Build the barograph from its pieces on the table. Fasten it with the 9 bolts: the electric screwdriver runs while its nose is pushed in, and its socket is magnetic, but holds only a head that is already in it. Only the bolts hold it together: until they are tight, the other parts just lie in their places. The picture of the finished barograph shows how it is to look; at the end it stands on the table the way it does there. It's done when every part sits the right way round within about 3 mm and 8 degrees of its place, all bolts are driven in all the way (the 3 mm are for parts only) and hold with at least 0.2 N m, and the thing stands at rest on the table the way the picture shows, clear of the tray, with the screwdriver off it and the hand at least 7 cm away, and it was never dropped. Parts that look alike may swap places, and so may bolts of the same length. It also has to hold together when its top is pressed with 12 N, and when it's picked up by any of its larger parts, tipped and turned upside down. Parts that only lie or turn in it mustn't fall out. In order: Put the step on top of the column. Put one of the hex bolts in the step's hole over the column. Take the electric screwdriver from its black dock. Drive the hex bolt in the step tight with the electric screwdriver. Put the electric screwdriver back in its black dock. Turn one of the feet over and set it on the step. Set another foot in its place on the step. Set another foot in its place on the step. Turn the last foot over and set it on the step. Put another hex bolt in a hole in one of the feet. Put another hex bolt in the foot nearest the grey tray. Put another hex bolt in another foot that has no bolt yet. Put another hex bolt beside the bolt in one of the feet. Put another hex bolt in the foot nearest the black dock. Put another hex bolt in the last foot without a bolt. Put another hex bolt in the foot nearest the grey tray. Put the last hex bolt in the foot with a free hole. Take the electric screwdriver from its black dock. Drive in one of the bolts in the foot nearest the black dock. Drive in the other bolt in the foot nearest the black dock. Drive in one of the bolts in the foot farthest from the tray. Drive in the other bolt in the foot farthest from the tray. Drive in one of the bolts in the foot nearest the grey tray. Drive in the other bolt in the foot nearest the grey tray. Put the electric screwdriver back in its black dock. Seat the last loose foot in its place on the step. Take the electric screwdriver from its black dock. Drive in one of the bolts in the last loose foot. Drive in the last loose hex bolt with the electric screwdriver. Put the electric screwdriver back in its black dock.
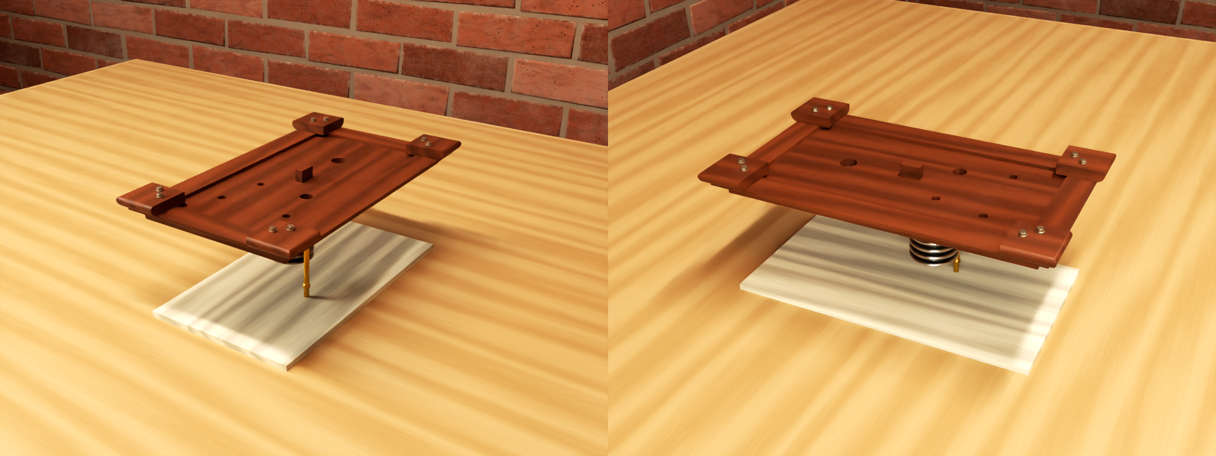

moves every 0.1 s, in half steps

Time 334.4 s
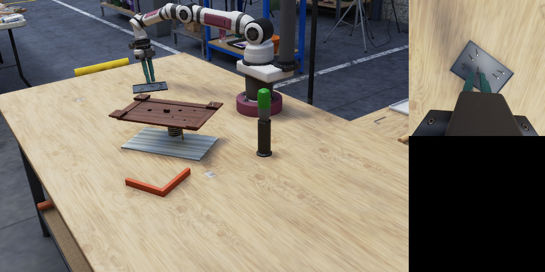C527 R429667705512598486424500435014

hold
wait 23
R500502500
R498508501500502500500
R496514500500504500500
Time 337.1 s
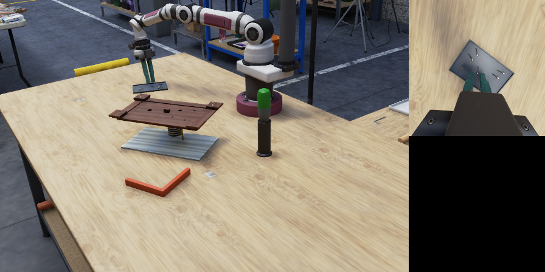C527 R429667704512598487424500435014

R496514500
R498512501
R500512500
R500510500
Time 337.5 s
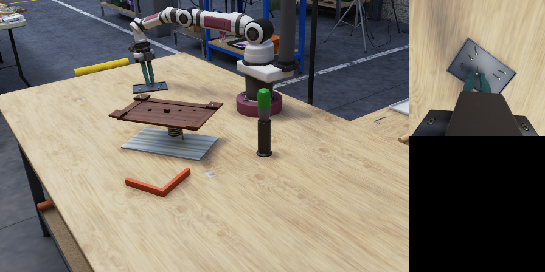C527 R429671705512598486423500436014

R500506500
hold
hold
R500502500500500500486
hold
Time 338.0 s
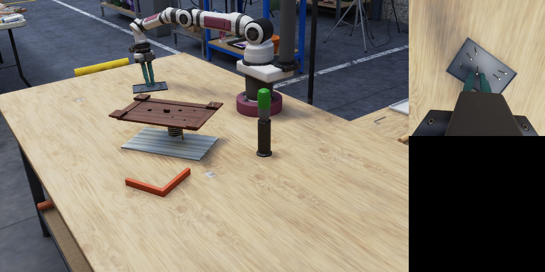C527 R429671705512598486423500436008

hold
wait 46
R500500500
R500488500
R498472496499498503500
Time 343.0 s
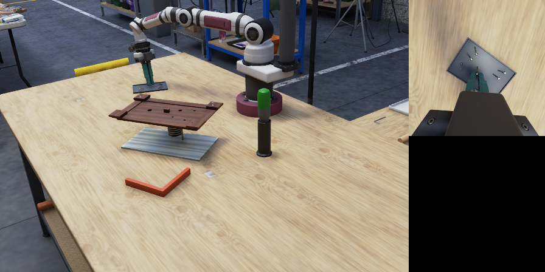C527 R428670705512598486423500436006

R497462481496492504500
R496458462493482508500
R492454437488468515500
R491450415481456521500
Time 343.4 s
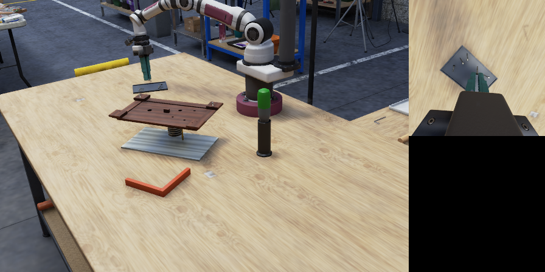C527 R427660694505598482437489423006

R493444407480450522500
R494442404478448522500
R495446402477446525500
R497450401477446525500
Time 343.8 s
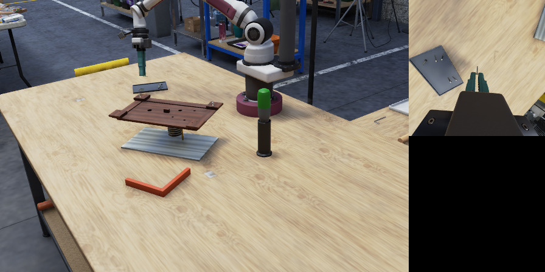C527 R425648673497595468474468409006

R497454396478448527500
R495458393476448528500
R497462392476446528500
R498464391474446529500
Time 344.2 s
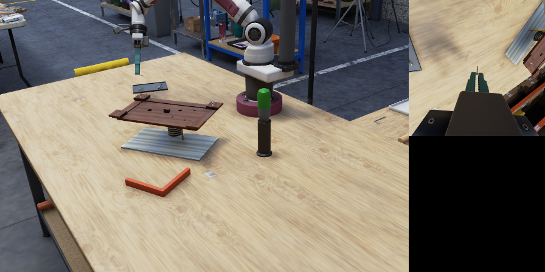C527 R425639650493587452519454413006

R502468389473448531500
R505472385473448531500
R501478383473448531500
R498482382472448532500
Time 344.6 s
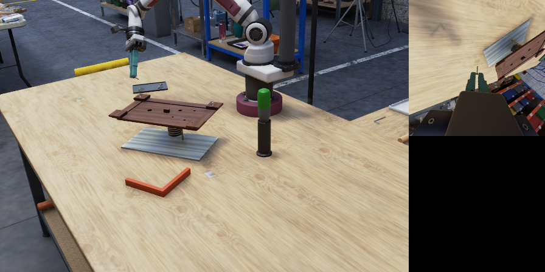C527 R425634626496576435560450438006

R500488381470450533500
R501490383469452536500
R501492383469454536500
R499492384468456534500
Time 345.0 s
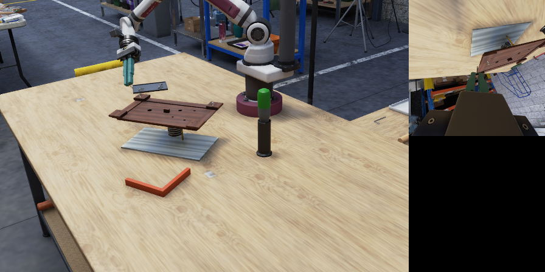C527 R425632600504560420588460474006

R501494387465458533500
R501494392464460534500
R502492394464462534500
R502490398464466534500
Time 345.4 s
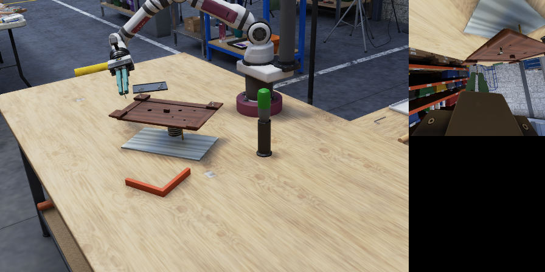C527 R426630577517541411598482510006

R502494411467472528500
R503502427472478521500
R501514453482488514500
R500520478492496506500
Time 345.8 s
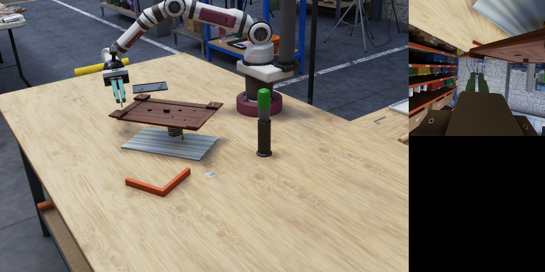C527 R426632564525529408597499525006

R498514492
hold
R500500500
hold
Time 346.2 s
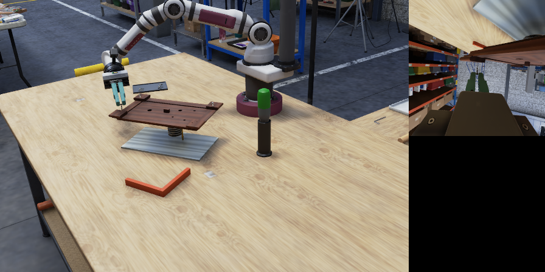C527 R426633563524529408597499525006

hold
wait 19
R497502499
R493504499
R496506500
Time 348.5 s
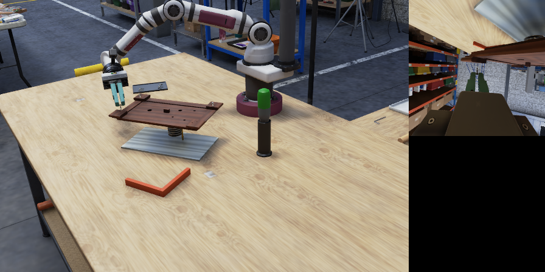C527 R425633563525529408597499526006

R498508501
R498506501
R498504501
R500506500
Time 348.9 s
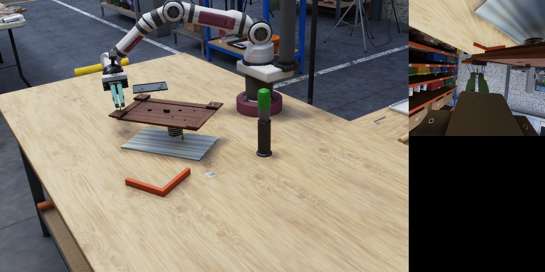C527 R425635563525529408597499525006

R499506498
R499506498
R500506500
hold
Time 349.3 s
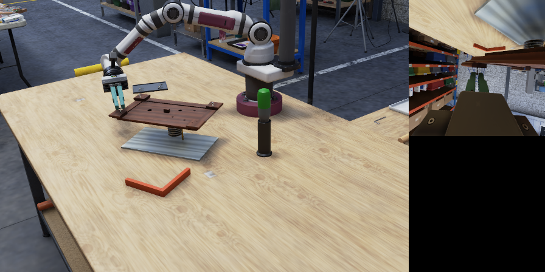C527 R425636563525529408597499525006

hold
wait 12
R500504500
R500508500
R500506500
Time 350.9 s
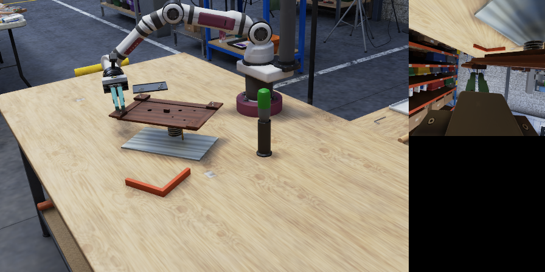C527 R425637563525529408597499525006

R500502500500500500515
R500500500500500500506
R500500500
hold
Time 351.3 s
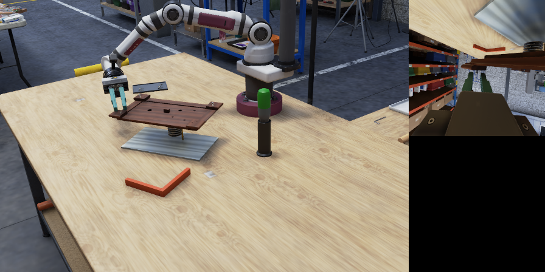C527 R425637563525529408597499525012

hold
hold
hold
hold
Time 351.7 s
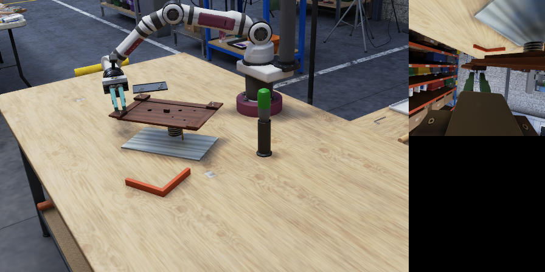C527 R425637563525529408597499525012

hold
hold
hold
hold
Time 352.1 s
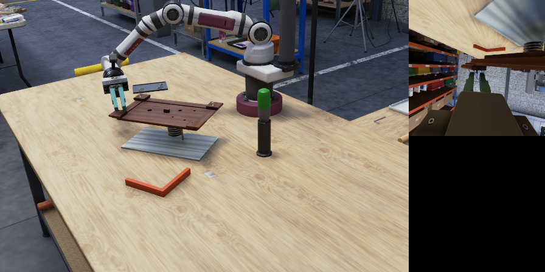C527 R425637563525529408597499525012

hold
hold
hold
hold
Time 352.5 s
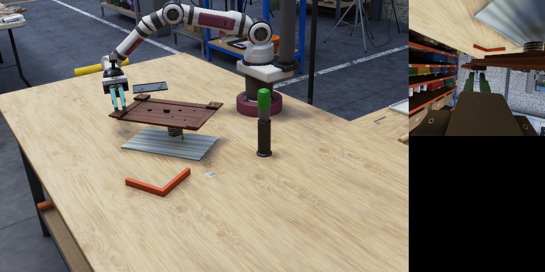C527 R425637563525529408597499525012

hold
hold
hold
hold
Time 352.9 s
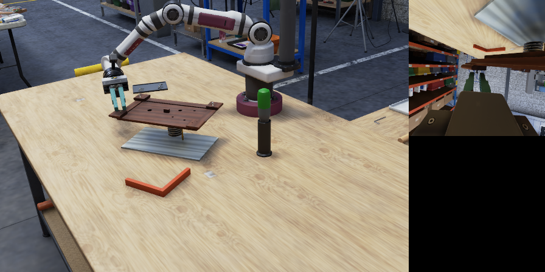C527 R425637563525529408597499525012

hold
hold
hold
hold
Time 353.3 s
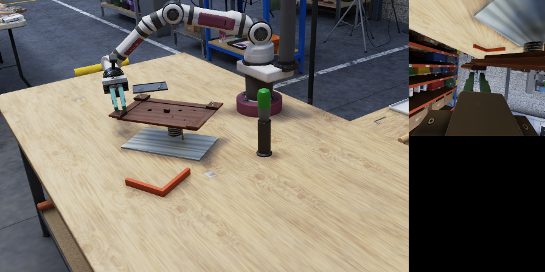C527 R425637563525529408597499525012

hold
hold
hold
hold
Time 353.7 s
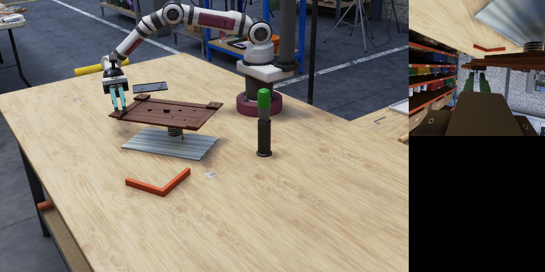C527 R425637563525529408597499525012

hold
hold
hold
hold
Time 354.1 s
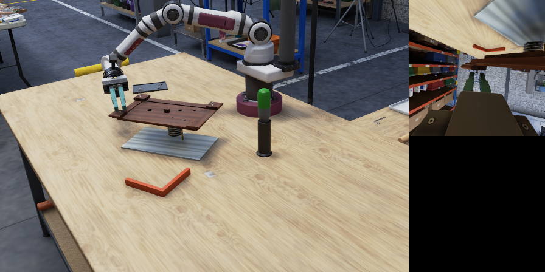C527 R425637563525529408597499525012

hold
hold
hold
hold
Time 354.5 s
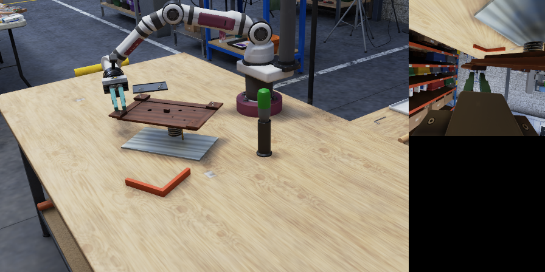C527 R425637563525529408597499525012

hold
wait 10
R499490503
R497474508
R499470521502500504500
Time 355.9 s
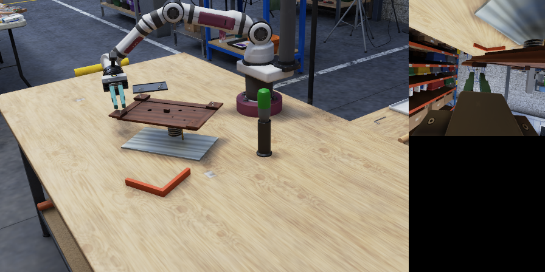C527 R424635564524529408597499525012

R503474537505502511500
R505488558512506519500
R504502579519508529500
R504508597523508533500
